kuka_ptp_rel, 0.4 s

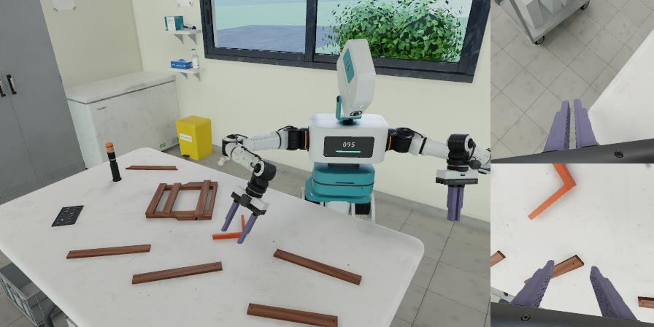R joints 102 55 -96 91 66 -95 62, 567 -437 106, 28 -44 -85, 52 82 -25, 66. L joints 71 65 -43 117 81 -107 -116, 458 329 144, 34 -1 -94, 32 -94 12, 9. Torso joints 202. Base. Camera 1559 -218 875, -89 -14 -44, -14 99 -4

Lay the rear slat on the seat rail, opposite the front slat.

R: PTP_REL {A1 -3.66, A2 -7.04, A3 -2.15, A4 -12.89, A5 -8.00, A6 1.55, A7 19.38}
L: GRIP(9.4)
